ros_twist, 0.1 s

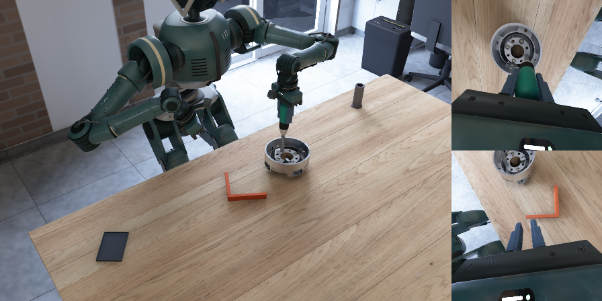R 322 -176 183, 24 50 -83, 91 -42 1, 18. L 399 97 191, -1 1 -100, -100 8 1, 35. Base. Camera 1354 -945 1130, -61 50 -61, 64 77 -2

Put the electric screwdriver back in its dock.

right_twist: {linear: {x: 0.000, y: 0.000, z: 0.000}, angular: {x: 0.00, y: 0.00, z: 0.00}}
right_gripper: {position: 0.018}
left_twist: {linear: {x: -0.006, y: 0.006, z: 0.050}, angular: {x: 0.00, y: 0.00, z: 0.00}}
left_gripper: {position: 0.015}
cmd_vel: {linear: {x: 0.000, y: 0.000}, angular: {z: 0.00}}
